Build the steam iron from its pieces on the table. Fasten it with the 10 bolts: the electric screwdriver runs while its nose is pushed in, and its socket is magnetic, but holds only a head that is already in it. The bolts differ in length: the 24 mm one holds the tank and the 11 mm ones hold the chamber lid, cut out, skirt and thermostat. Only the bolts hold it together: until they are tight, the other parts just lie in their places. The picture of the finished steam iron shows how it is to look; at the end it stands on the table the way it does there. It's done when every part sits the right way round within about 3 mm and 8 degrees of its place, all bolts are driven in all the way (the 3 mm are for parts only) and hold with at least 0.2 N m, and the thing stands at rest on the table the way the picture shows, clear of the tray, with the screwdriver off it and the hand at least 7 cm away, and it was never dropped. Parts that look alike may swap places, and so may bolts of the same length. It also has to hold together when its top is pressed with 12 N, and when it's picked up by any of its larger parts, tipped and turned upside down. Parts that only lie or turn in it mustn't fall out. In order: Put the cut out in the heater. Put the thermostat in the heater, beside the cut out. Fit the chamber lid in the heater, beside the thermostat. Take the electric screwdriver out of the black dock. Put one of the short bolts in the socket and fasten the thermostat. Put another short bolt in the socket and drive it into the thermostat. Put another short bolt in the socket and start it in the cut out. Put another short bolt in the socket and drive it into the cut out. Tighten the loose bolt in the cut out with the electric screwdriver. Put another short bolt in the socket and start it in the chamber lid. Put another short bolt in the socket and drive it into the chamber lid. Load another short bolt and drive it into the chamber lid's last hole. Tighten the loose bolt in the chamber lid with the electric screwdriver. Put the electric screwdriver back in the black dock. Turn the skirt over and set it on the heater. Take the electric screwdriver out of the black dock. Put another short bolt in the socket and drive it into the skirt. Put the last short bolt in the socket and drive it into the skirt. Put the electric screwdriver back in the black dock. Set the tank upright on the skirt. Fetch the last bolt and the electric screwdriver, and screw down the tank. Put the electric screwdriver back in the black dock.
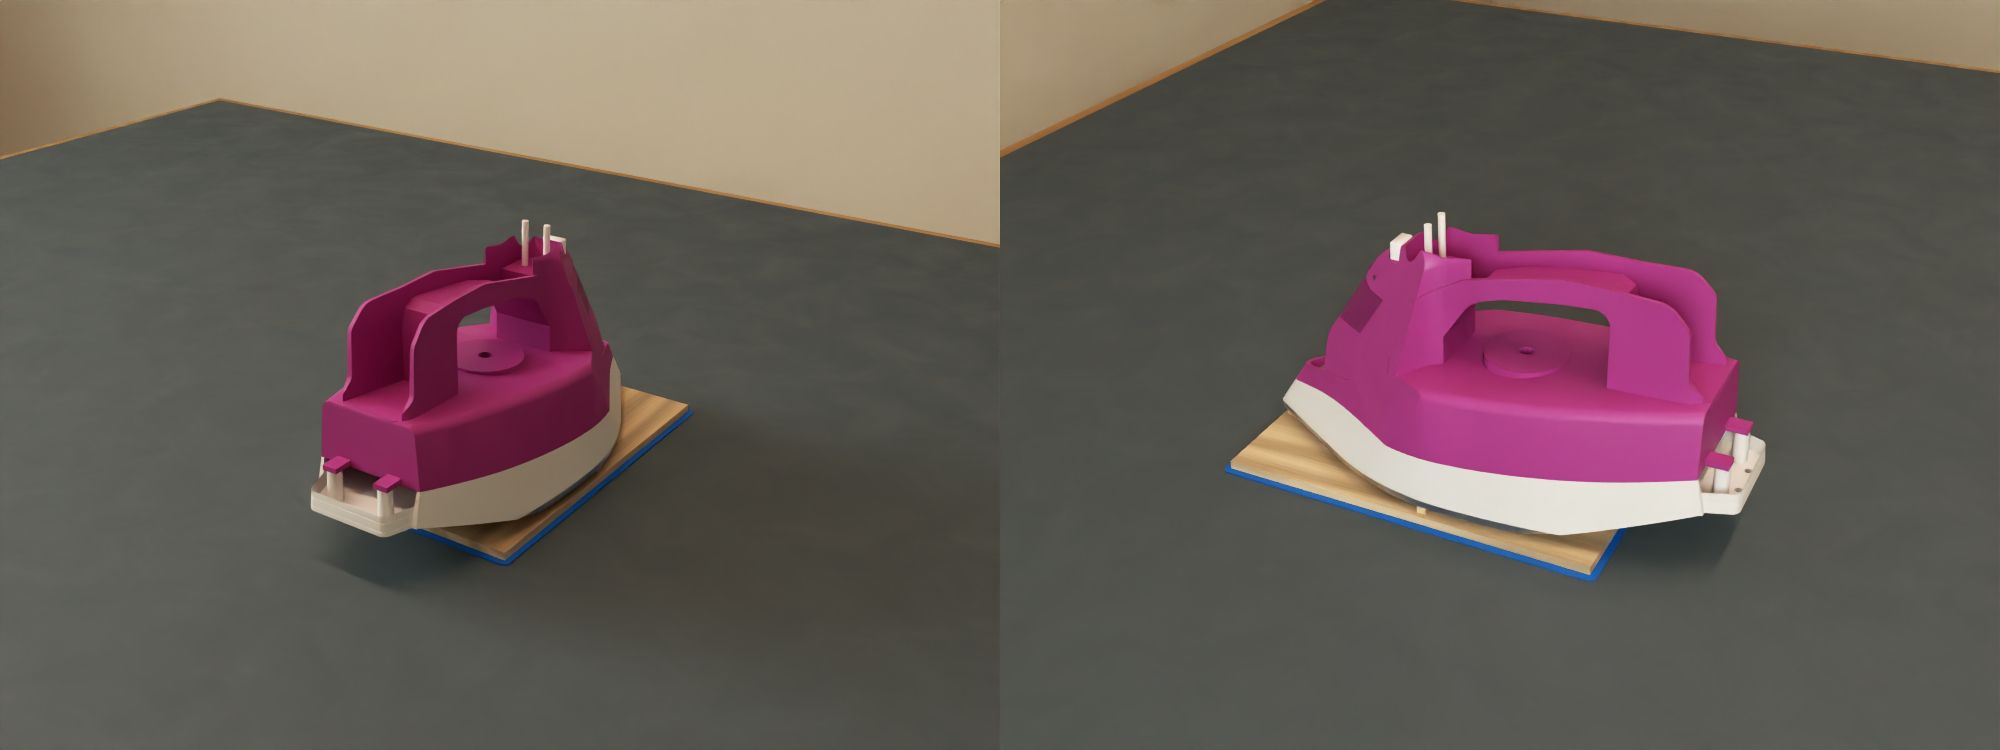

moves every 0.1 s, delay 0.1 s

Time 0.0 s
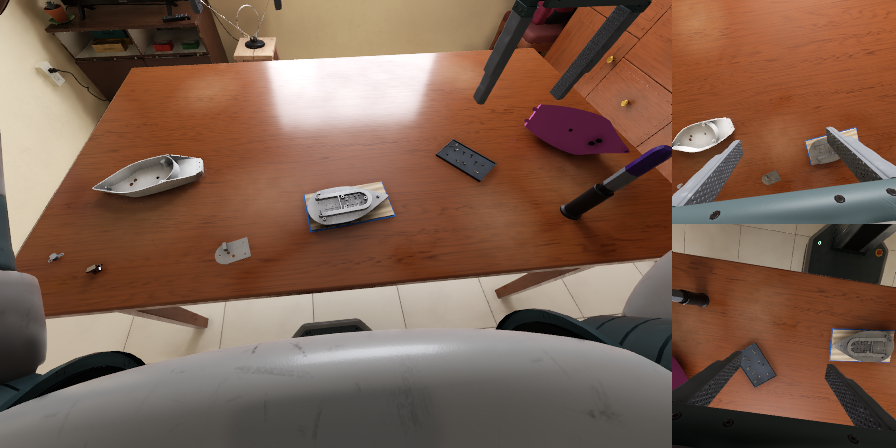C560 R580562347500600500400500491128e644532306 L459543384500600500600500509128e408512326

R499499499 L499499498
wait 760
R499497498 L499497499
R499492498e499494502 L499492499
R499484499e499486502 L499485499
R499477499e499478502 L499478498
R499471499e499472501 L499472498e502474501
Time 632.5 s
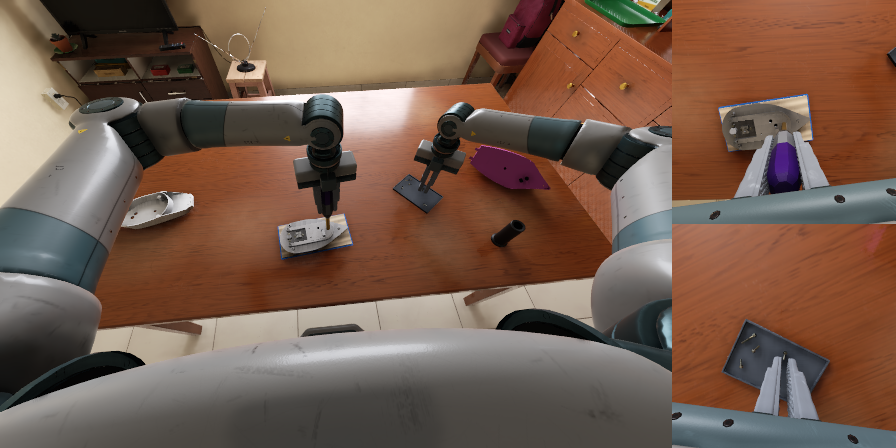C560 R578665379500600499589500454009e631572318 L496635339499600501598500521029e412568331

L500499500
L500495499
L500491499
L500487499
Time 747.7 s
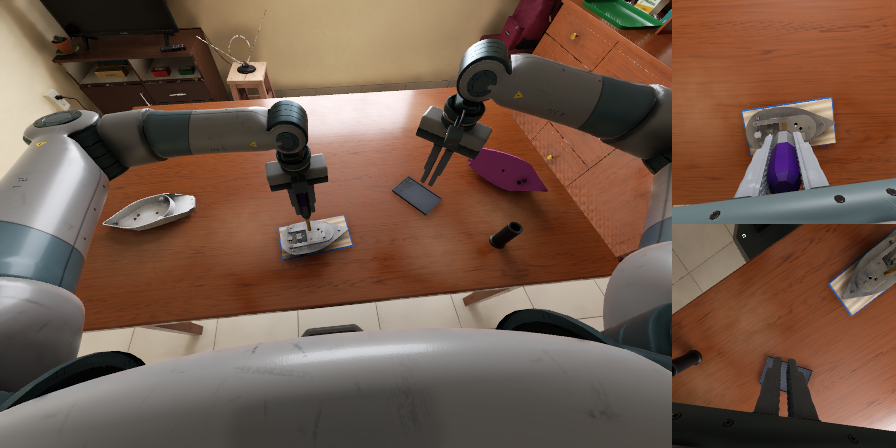C560 R561620350500600500418500558009e638560314 L481638340501600500598499521029e397569325

L522468498
L535475497
L541489497
L534503497
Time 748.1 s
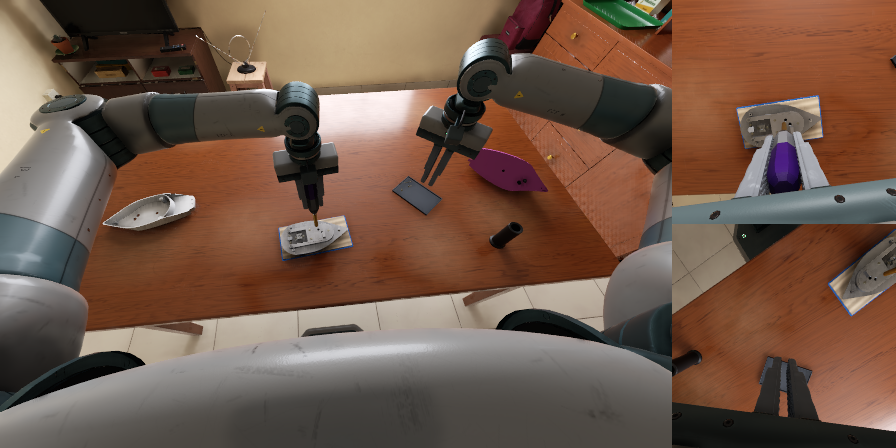C560 R561620350500600500418500558009e638560314 L489630340501600500598499521029e402565328

L520511498
L507511498
L500508498
L499503498
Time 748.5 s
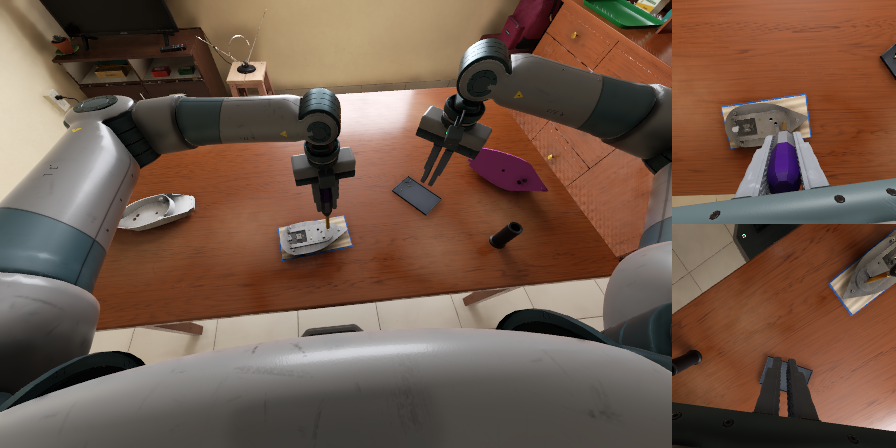C560 R561620350500600500418500558009e637560314 L496633339501600500598499521029e411567331

hold
hold
hold
hold
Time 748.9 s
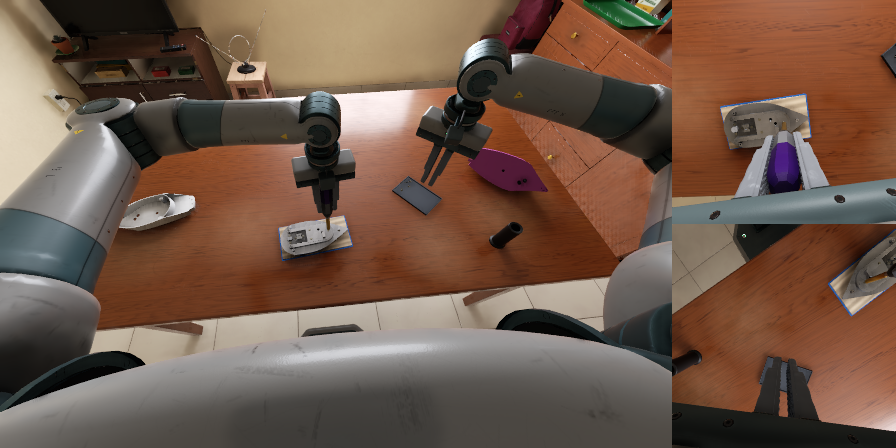C560 R561620350500600500418500558009e638560314 L496634339501600500598499521029e411568331

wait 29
L499500498501500501500
L499502497
L499503497
L499503498501500500500
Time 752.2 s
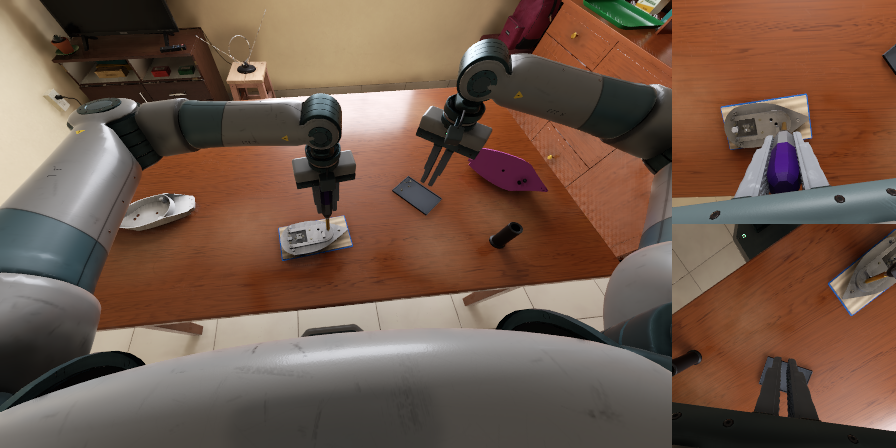C560 R561620350500600500418500558009e638560314 L496635339500600501598500521029e411568331

hold
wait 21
L499499499
L499500499
L499501499
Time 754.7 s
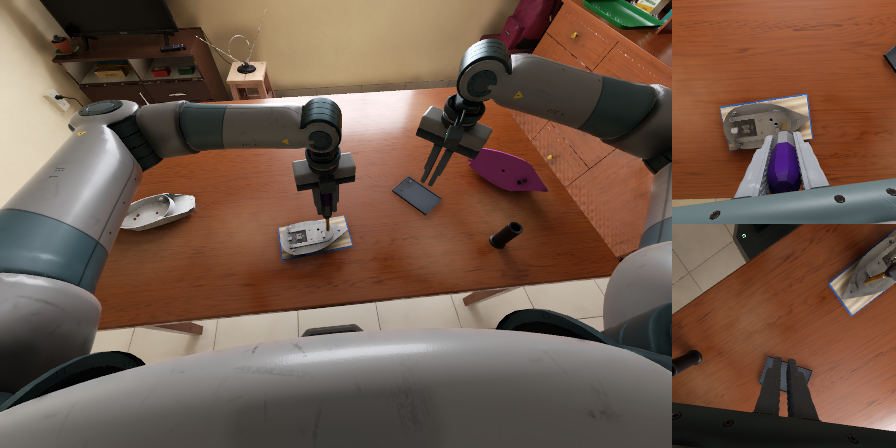C560 R561620350500600500418500558009e638560314 L496636339500600502598500521029e411569331

L499502499
L499502499
L499502499
L499502499
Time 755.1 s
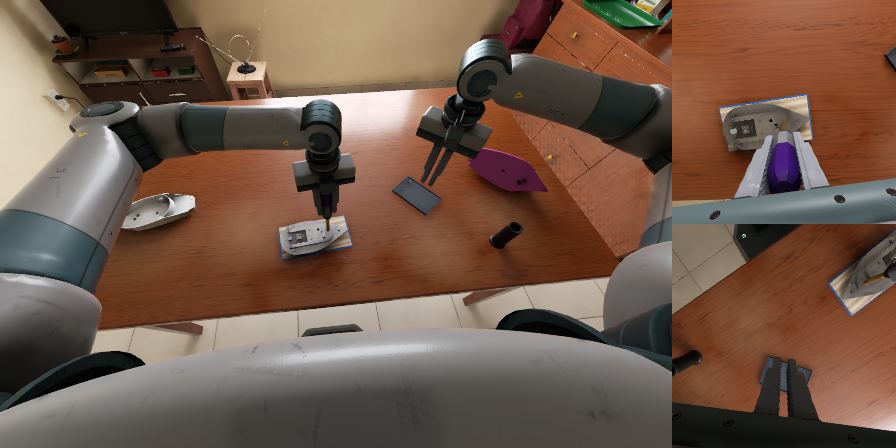C560 R561620350500600500418500558009e638560314 L496637339500600502598499521029e411569331

L499503499
L499504499
L499505499
L499505498
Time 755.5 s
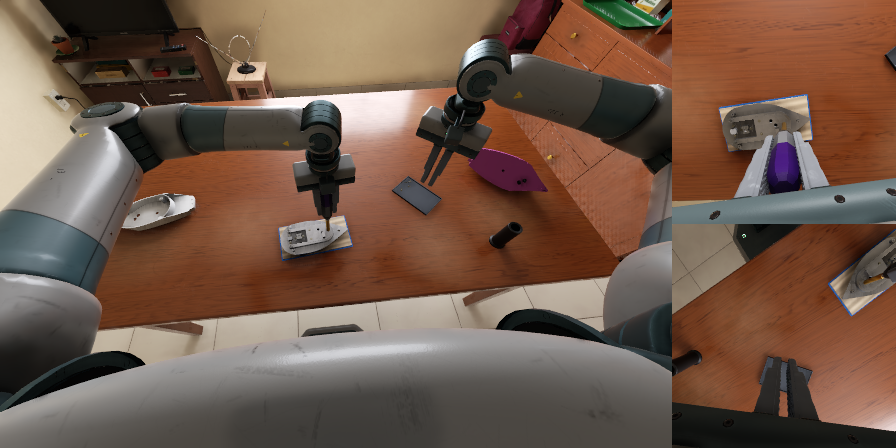C560 R561620350500600500418500558009e638560314 L496637339500600502598499521029e411569331

hold
L500503498
hold
L499503499
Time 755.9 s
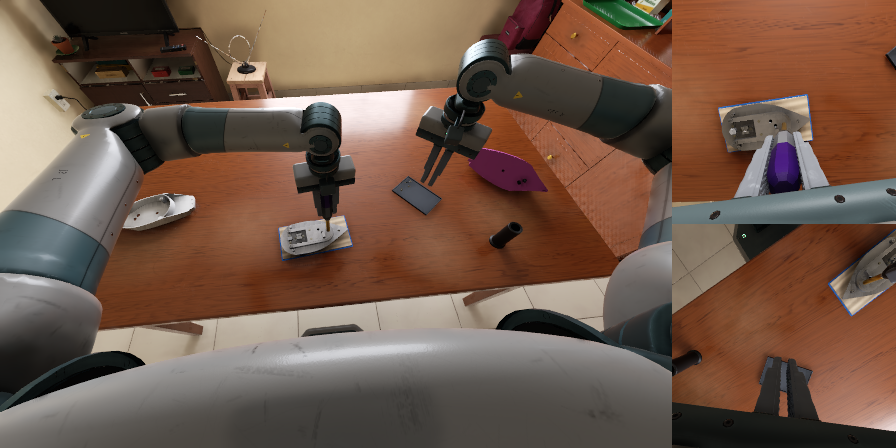C560 R561620350500600500418500558009e638561314 L496638339500600502598499521029e411570331

L499503499
hold
hold
hold
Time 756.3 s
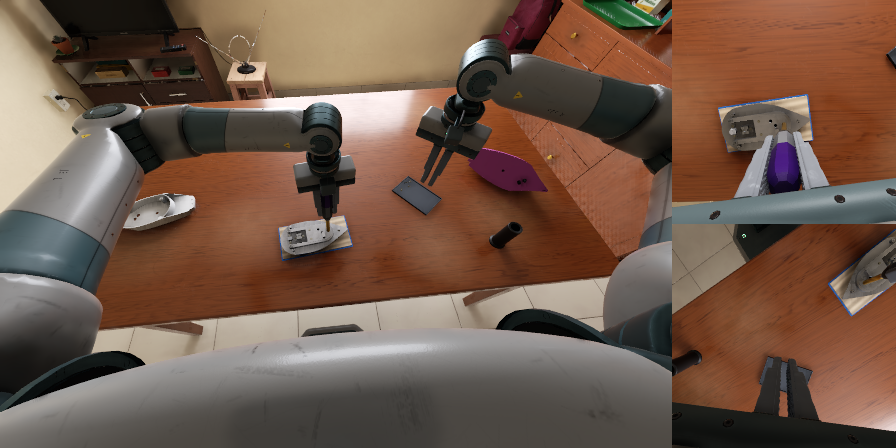C560 R561620350500600500418500558009e638561314 L496638339500600502598500521029e411570331

hold
hold
hold
L499503499
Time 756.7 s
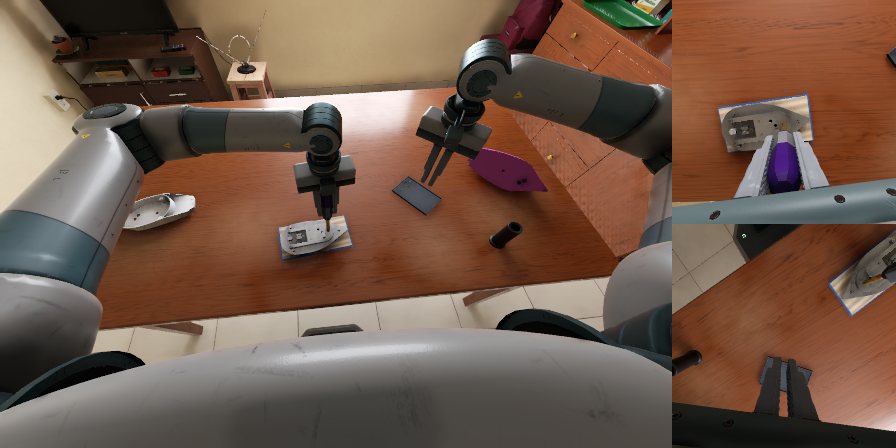C560 R561620350500600500418500558009e637561314 L496638339500600502598500521029e411570331

hold
hold
L500503499
hold
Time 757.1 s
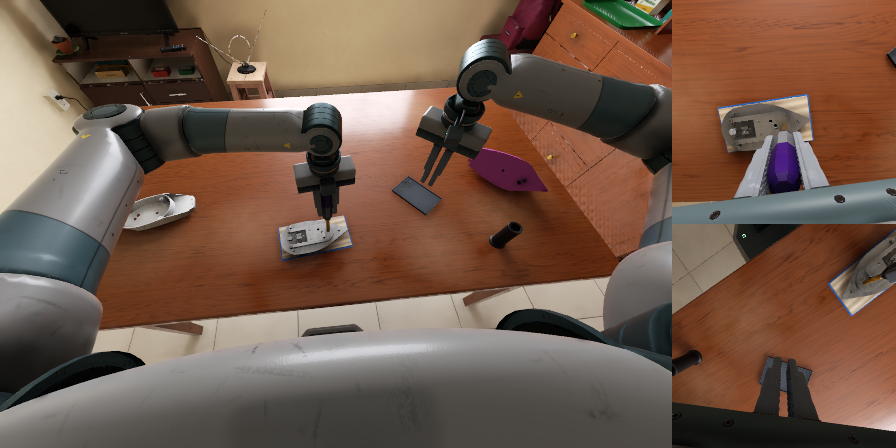C560 R561620350500600500418500558009e638561314 L496638339500600502598500521029e411570331

hold
hold
hold
L499503498
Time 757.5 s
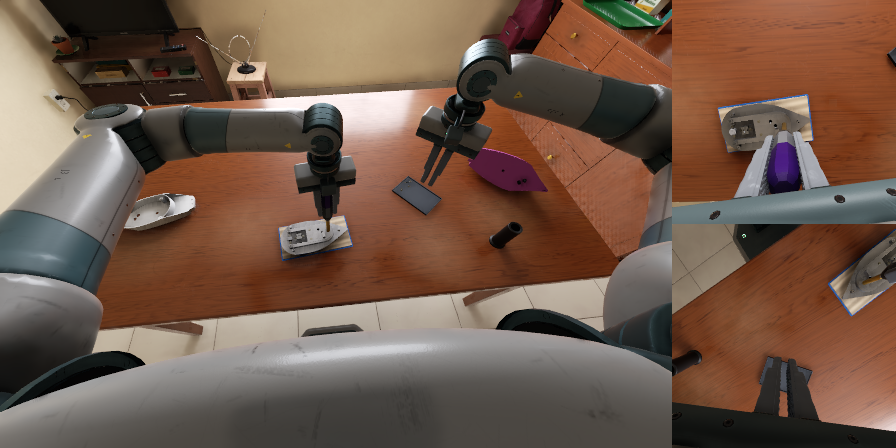C560 R561620350500600500418500558009e638561314 L496638339500600501598500521029e412570331

hold
hold
hold
hold
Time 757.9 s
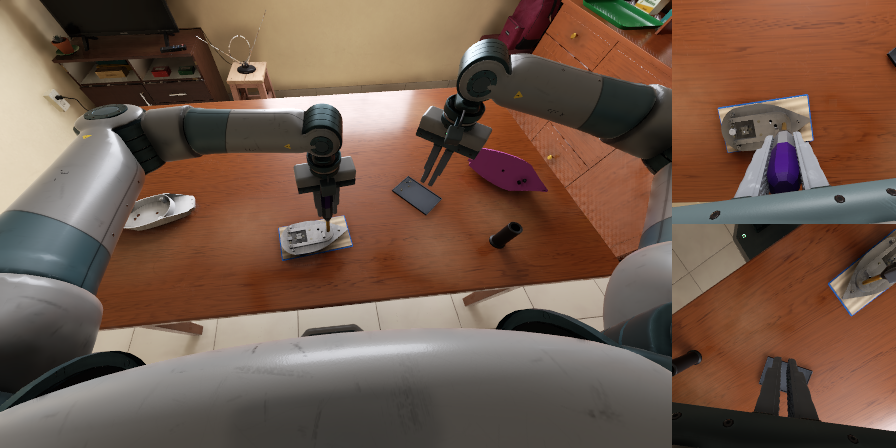C560 R561620350500600500418500558009e638561314 L496638339500600502598500521029e411570331

hold
hold
hold
hold
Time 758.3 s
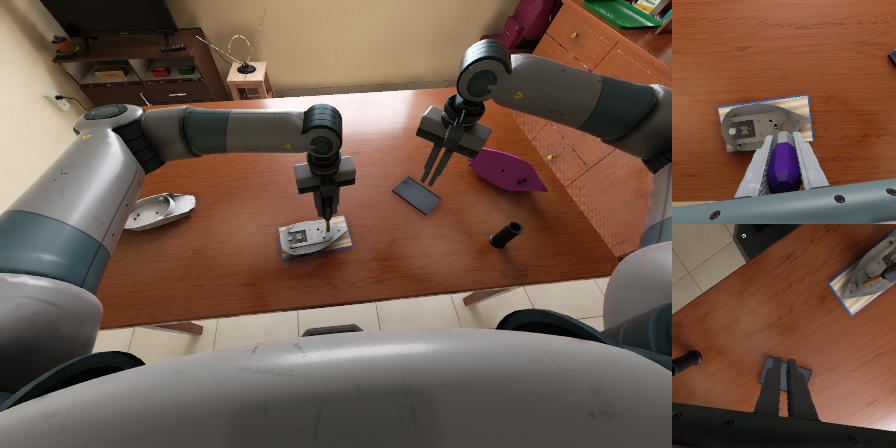C560 R561620350500600500418500558009e638560314 L496638339500600502598500521029e411570331

hold
hold
hold
hold
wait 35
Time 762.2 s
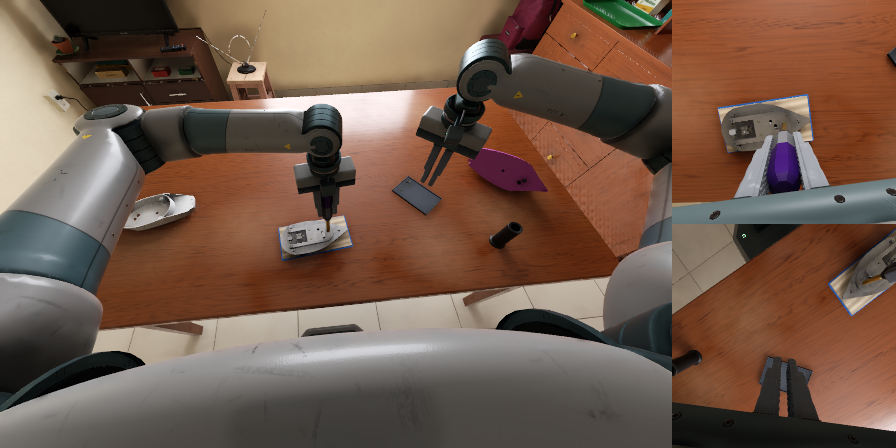C560 R561620350500600500418500558009e638560314 L496638339500600502598500521029e411570331

hold
hold
hold
hold
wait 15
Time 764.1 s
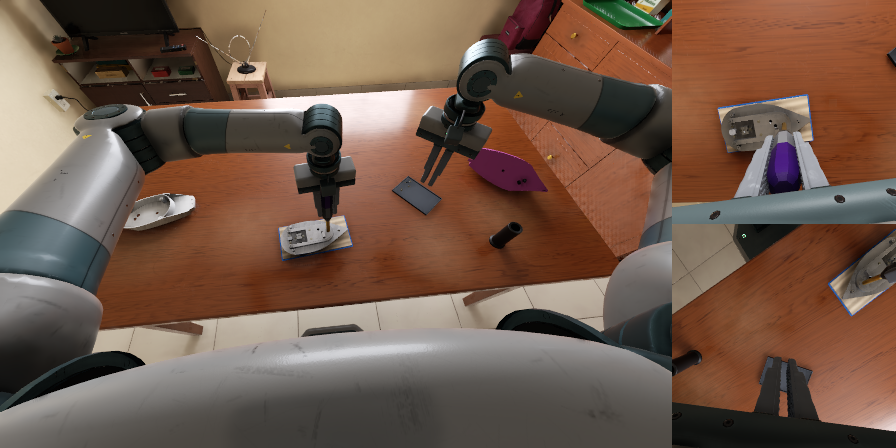C560 R561620350500600500418500558009e638560314 L496638339500600502598500521029e411570331

hold
hold
hold
hold
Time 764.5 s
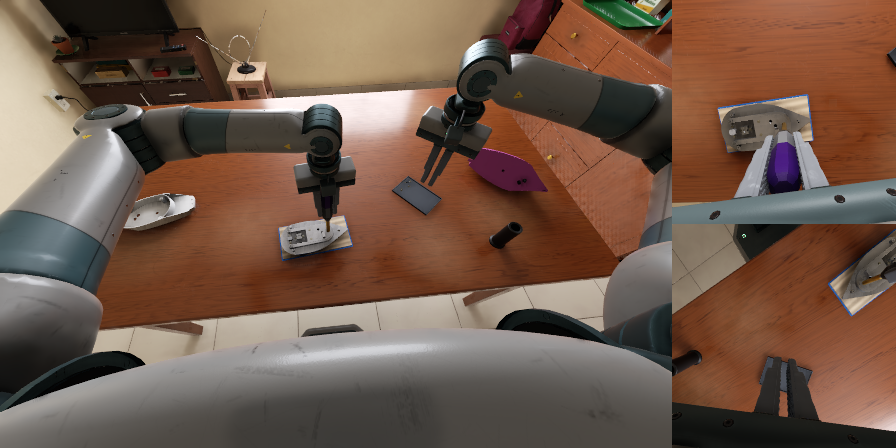C560 R561620350500600500418500558009e638560314 L496638339500600502598500521029e411570331

hold
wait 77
L499500499
L499494499
L499485499
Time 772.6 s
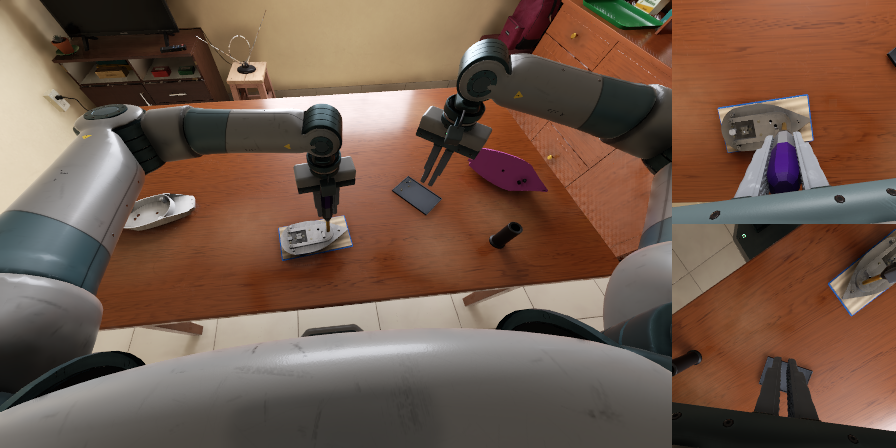C560 R561620350500600500418500558009e638560314 L496638339500600502598500521029e411570331

L499475498
L499466498
L499467498
L500474499
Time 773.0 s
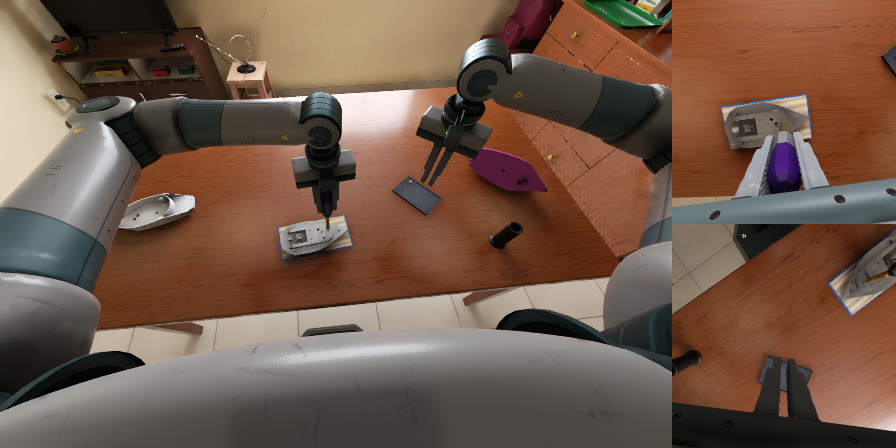C560 R561620350500600500418500558009e638560314 L496632339500600502598500521029e411566331

hold
hold
L499497499
hold
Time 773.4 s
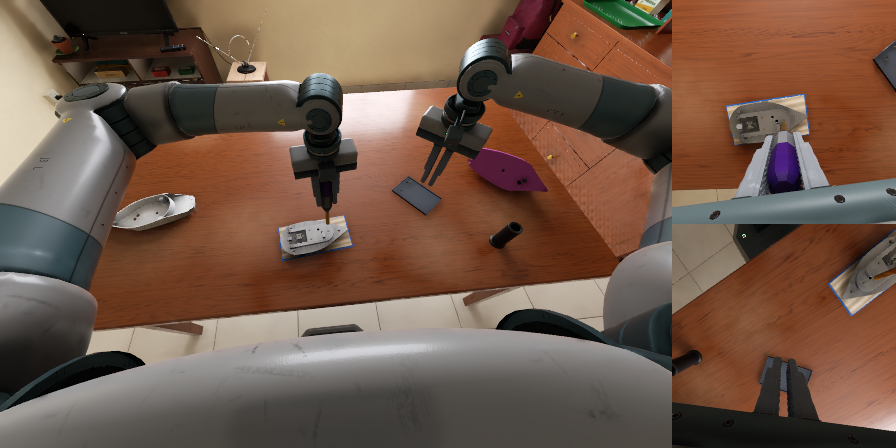C560 R561620350500600500418500558009e638560314 L496626339500600502598500521029e411563332

hold
hold
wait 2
B500496500
B500489500
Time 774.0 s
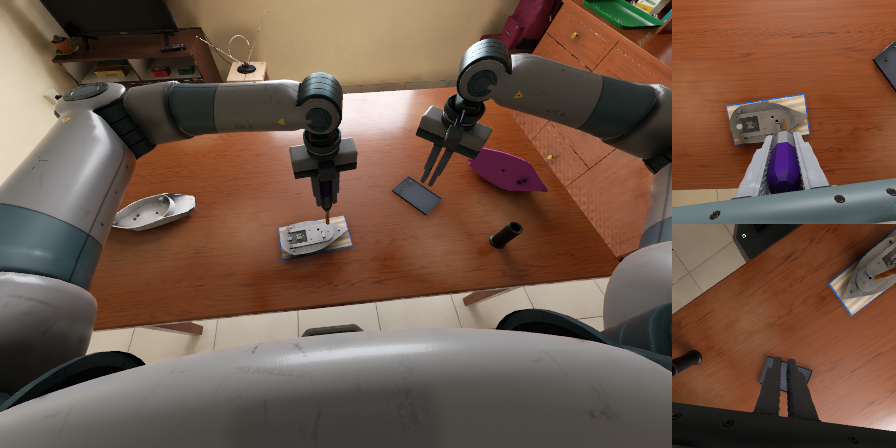C560 R561620350500600500418500558009e638560314 L496626339500600502598500521029e411562332

B500479500
B500469500
B500460500
B500452501
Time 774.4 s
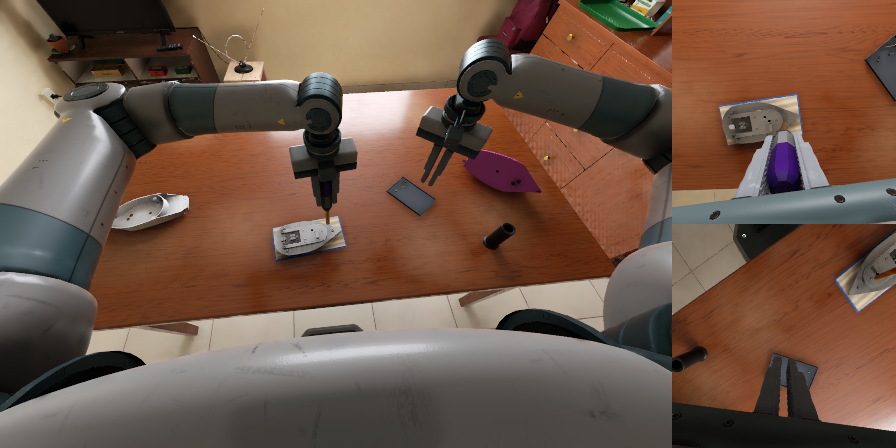C560 R562620350501600500418500558009e639560314 L496626339501600502598499521029e413563332

B499445501
B499439501
B500435500
B500431500
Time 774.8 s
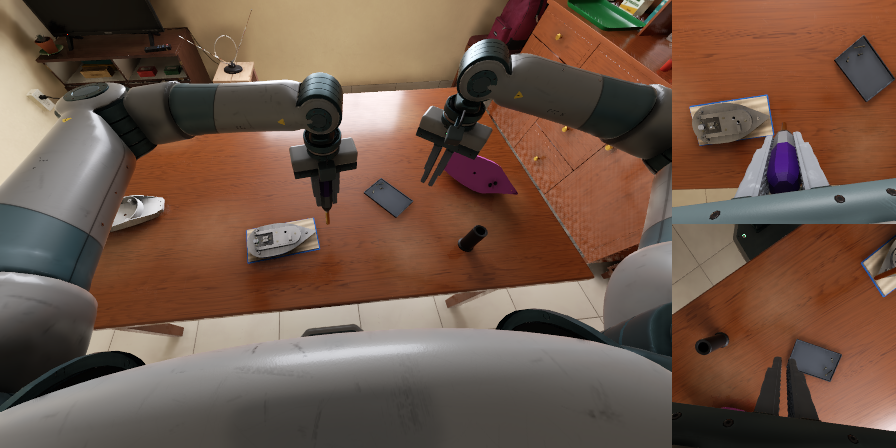C560 R562620350500600500418500558009e638560314 L496626339500600502598499521029e412562332

B500430500
B499430501
B499431500
B499433500
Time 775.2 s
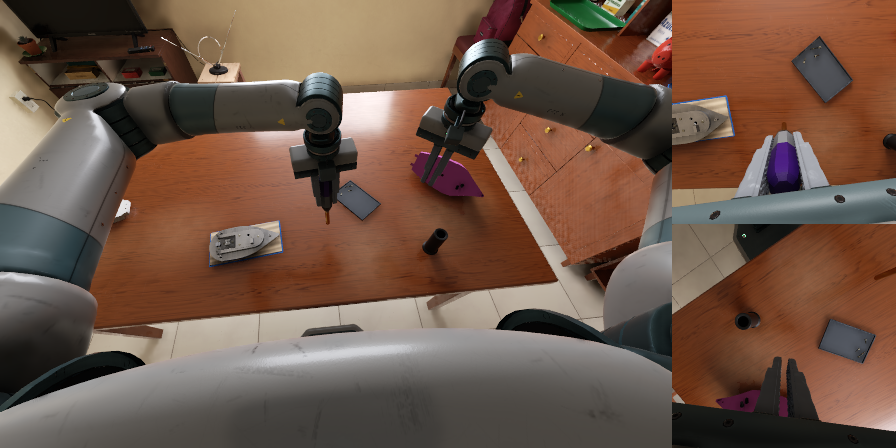C560 R561620350500600500418500558009e637560314 L496626339500600502598500521029e411562332

B500438500
B500443501
B500450501
B500457500
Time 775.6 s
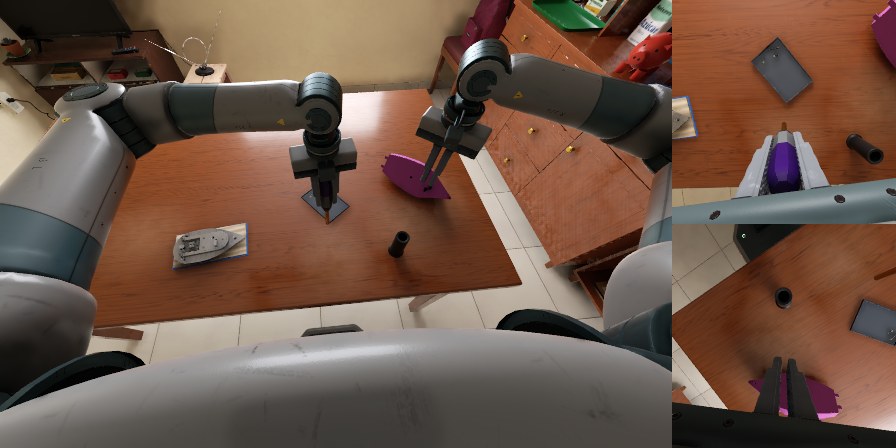C560 R561620350500600500418500558009e637560314 L495626339500600502598500521029e410563332

B500466500
B500475500
B500485500
hold
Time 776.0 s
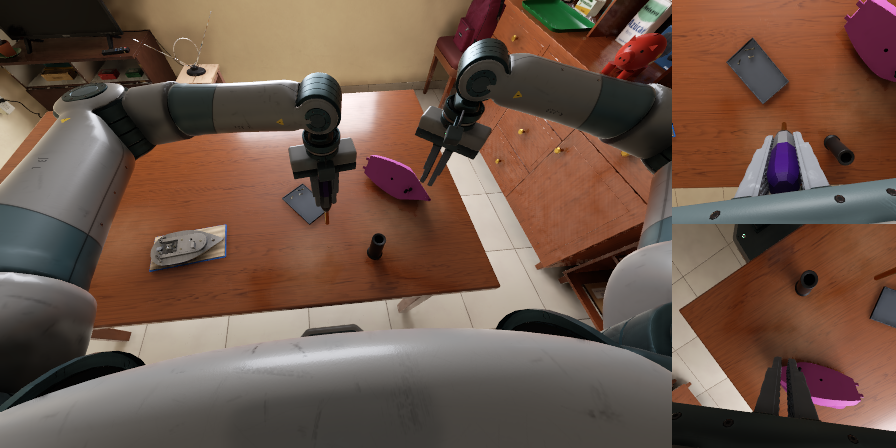C560 R561620350500600500418500558009e636560314 L495626339500600502598500521029e410563332

hold
hold
hold
hold
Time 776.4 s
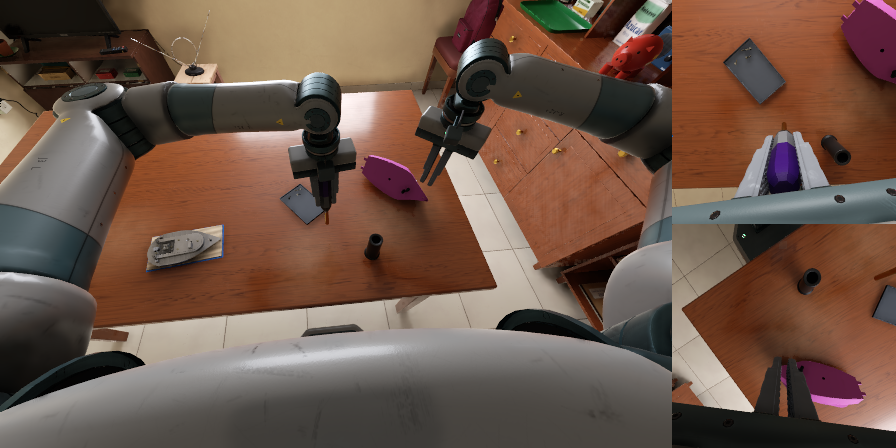C560 R561620350500600500418500558009e638560314 L495626339500600502598499521029e411563332

hold
hold
hold
hold
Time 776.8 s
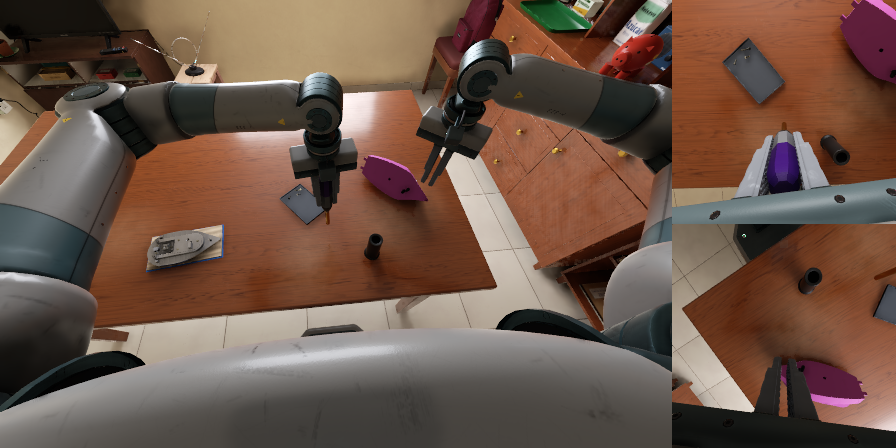C560 R561620350500600500418500558009e637560314 L496626339500600502598500521029e411563332

hold
hold
hold
hold
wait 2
